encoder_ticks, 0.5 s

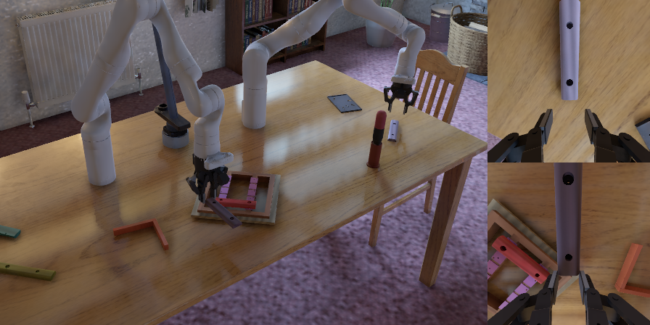R joints 28 32 10 103 -7 46 -15, 475 -170 115, 0 0 -100, -1 -100 0, 31. L joints -42 52 28 77 -26 58 128, 382 809 64, 0 0 -100, -81 -59 0, 48. Camera 1622 -916 1126, -66 51 -55, 60 80 2
2364,2410,2160,3220,1969,2574,1879,31,1576,2640,2370,2919,1751,2709,3507,48

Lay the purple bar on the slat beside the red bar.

2398,2388,2039,3302,2052,2501,2097,21,1576,2640,2370,2919,1751,2709,3507,48
